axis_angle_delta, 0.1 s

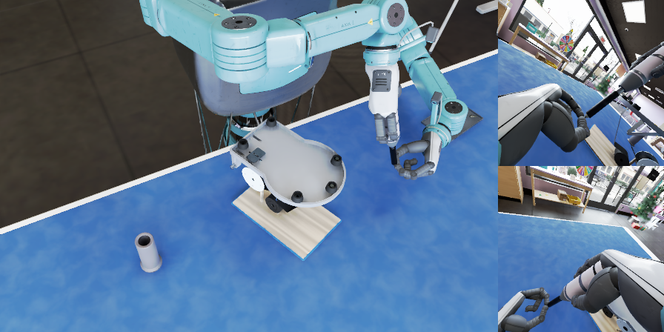R 478 78 264, 8 32 -94, 71 -68 -17, 27, tips 8 28 123, 25 69 126, 7 71 125. L 481 121 113, -23 -96 -15, -97 23 0, 0, tips 18 -41 106, 19 -54 108, 7 -45 63. Base. Camera 963 -477 980, -56 28 -78, 44 90 0

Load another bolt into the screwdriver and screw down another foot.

right position: 0.0 0.0 -0.1; rotation: 0.97 -0.18 0.17 0.1; gripper: 1.2; thumb: 0.4 1.7 -0.5; index: -0.1 -0.8 -0.2; middle: 0.0 -1.0 -0.4
left position: 0.0 -0.2 0.4; rotation: -0.20 -0.98 0.01 0.1; thumb: 0.2 -1.3 -0.9; index: 0.3 1.4 -1.0; middle: 0.0 0.0 0.0
